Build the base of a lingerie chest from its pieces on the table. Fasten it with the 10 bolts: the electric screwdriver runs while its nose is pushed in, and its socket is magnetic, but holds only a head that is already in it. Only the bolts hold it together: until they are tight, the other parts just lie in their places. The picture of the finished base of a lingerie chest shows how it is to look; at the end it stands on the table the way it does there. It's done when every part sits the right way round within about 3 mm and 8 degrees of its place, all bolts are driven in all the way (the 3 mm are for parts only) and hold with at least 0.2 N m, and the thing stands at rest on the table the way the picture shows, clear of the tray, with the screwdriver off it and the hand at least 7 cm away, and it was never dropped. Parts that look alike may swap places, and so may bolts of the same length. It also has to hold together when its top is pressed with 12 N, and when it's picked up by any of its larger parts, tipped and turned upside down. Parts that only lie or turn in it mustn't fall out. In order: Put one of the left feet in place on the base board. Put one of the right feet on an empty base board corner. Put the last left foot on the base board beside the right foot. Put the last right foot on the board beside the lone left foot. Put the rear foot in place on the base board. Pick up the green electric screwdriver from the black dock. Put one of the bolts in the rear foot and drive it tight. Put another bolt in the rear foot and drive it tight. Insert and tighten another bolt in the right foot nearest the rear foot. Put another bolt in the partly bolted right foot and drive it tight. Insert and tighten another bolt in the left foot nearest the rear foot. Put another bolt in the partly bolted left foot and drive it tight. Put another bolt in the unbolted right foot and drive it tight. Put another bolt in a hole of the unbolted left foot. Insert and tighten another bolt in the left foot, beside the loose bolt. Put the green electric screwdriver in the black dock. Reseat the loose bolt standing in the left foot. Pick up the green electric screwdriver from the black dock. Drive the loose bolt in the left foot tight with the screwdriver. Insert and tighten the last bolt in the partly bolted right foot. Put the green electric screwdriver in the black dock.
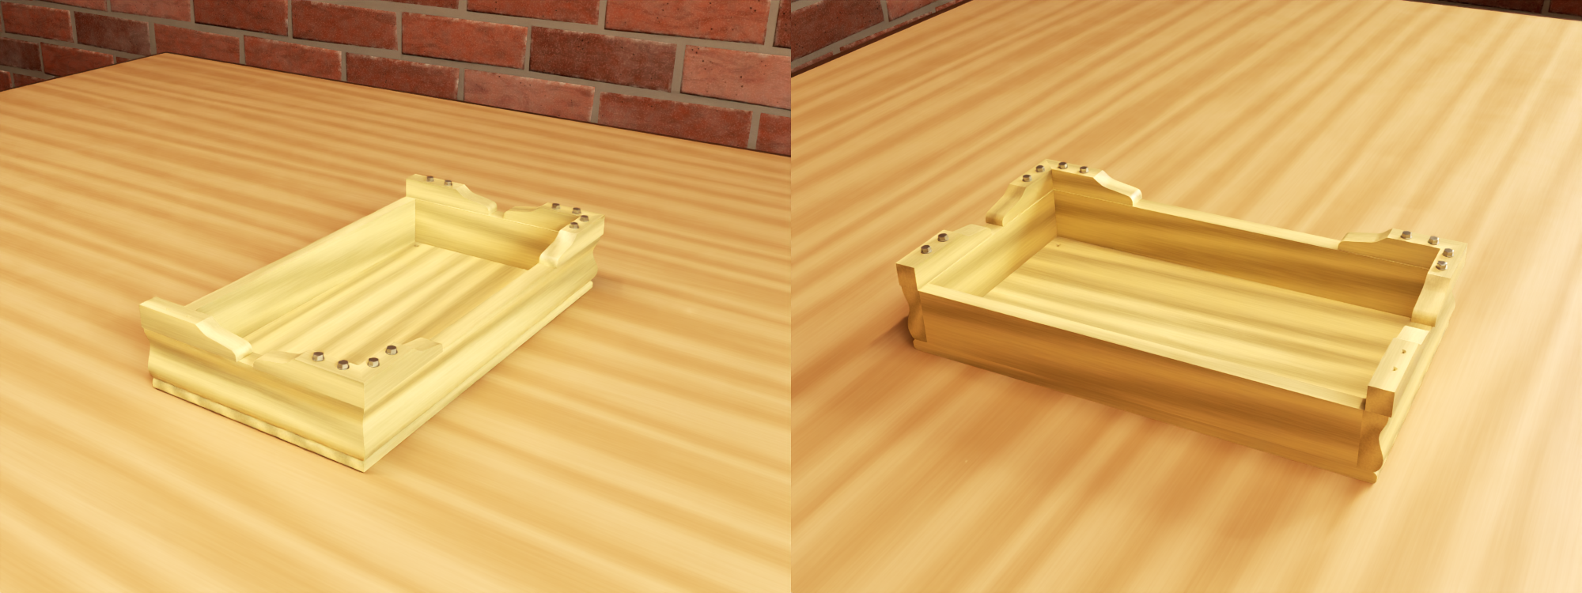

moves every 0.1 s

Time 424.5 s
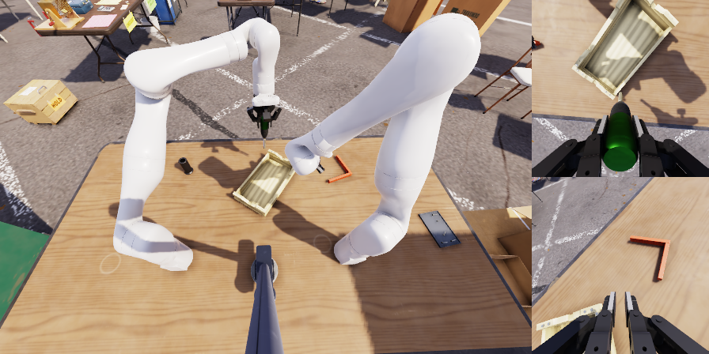C557 R554664373535577554561525425013e561533317 L495638400501600500401501489032e427563360

R536489502504520516500 L447500502
R536489503504520515500 L447499498e453488489
R536488503504520515500 L447500495
R536487502503520515500 L446501492
R536487502503520514500 L447501489
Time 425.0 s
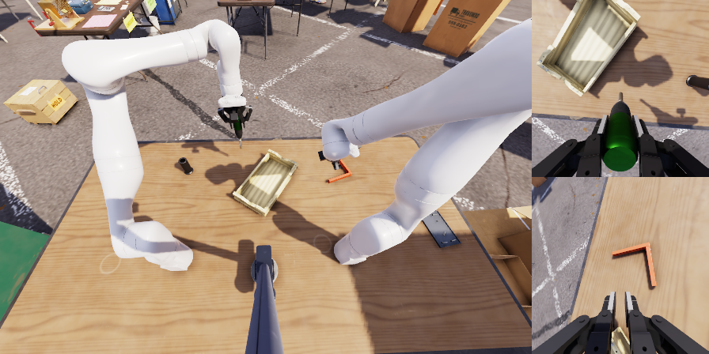C557 R573658374531583547520543412013e576528301 L467639399501600500401501489032e403556353

R536488503503521514500 L449501487
R536488503503521514500 L455500488
R536488503503521514500 L463499490e472494482
R535488503503521513500 L472499492
R535489502502521512500 L478500494
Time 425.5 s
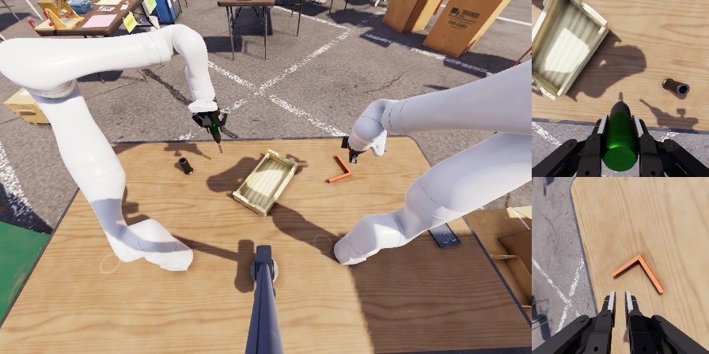C557 R592652376526587541475547416013e581527288 L445639394501600500401501489032e386551342

R535490501502521512500 L486500496
R536493499501522512500 L490499498
R537495497502523512500 L495498499
R537497495502523511500 L497499499
R537499492501523511500
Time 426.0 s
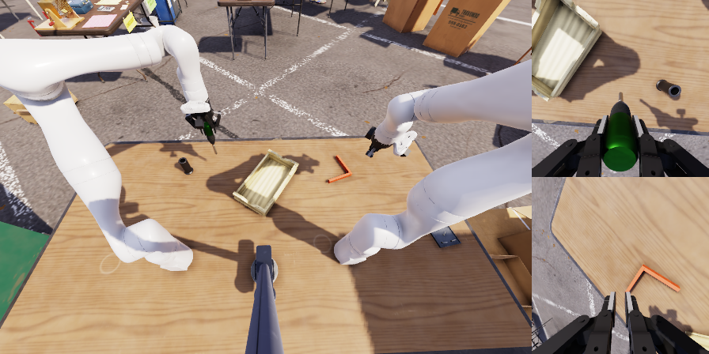C557 R611648375522591535435540436013e581527287 L441640392501600500401500489032e383550340

R536501490501523511500
R536504487501523510500
R534507485500523510500
R533509483500523510500
R531512481500523509500
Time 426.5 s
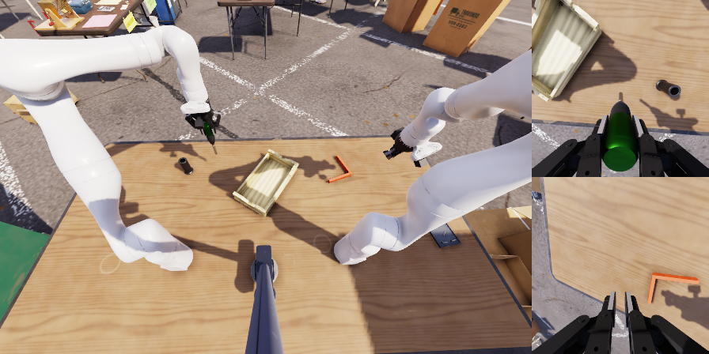C557 R629651368517595527408525471013e583527293 L441640392500600500401500489032e383550340

R530513480500524508500
R528515479500524508500
R528516477500524508500
R527517477499524508500
R526516477499524508500
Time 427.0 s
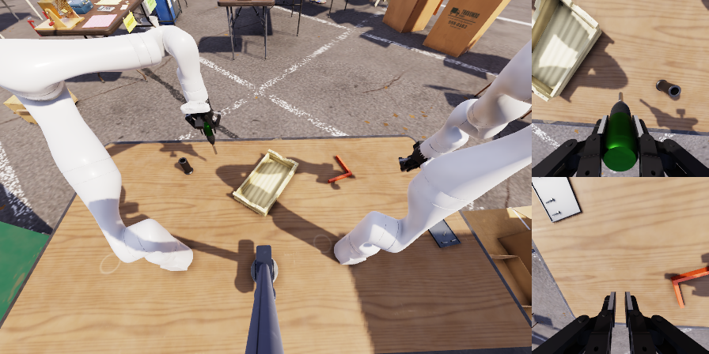C557 R644659356513597520401511514013e589528302 L441640392500600500401500489032e383550340

R526516478499524507500
R526516477499524507500
R526517478498524506500
R527517477498524506500
R526517478498524506500
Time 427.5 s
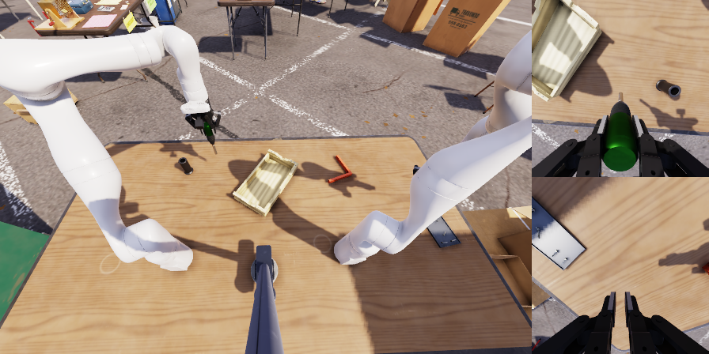C557 R658667345508599513416500555013e600532313 L441640392500600500401500489032e383550340

R526516478498525505500
R526516478497525505500
R526515478497525504500
R527516478497524504500
R527517477497524504500
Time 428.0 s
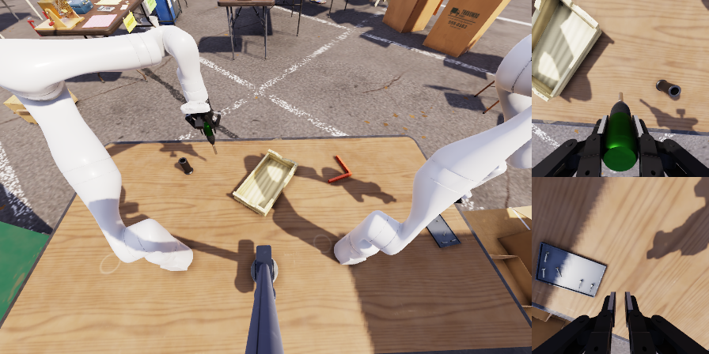C557 R672676333503600506449497586013e614540323 L441640392500600500401500489032e383550340

R528518476497523503500
R527518477497519502500
R525519479498514501500
R521518482499509501500
R517517485499505500500
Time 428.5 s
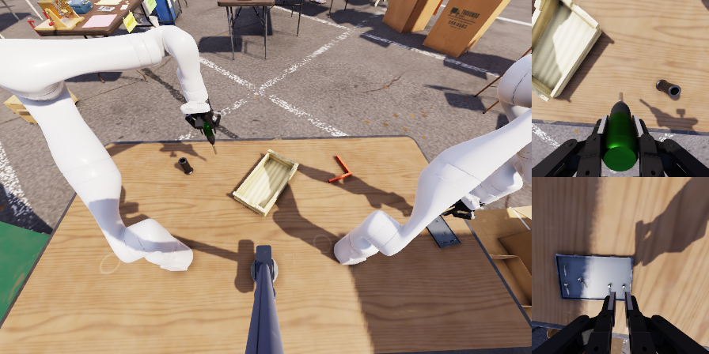C557 R685685321500600501478499598013e630550329 L441640392500600500401500489032e383550340

R513515489499503500500
R509514493
R505511496
R502509498
R501506500
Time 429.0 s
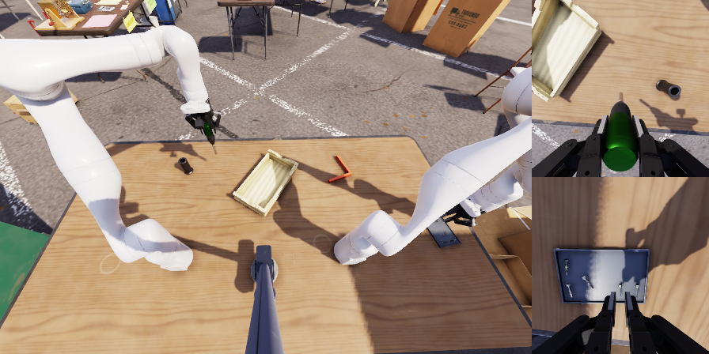C557 R689692318500600500481500598013e637555329 L441640392500600500401500489032e383550340

R500506500
R500503500
R499502500
R500501500
R500501500
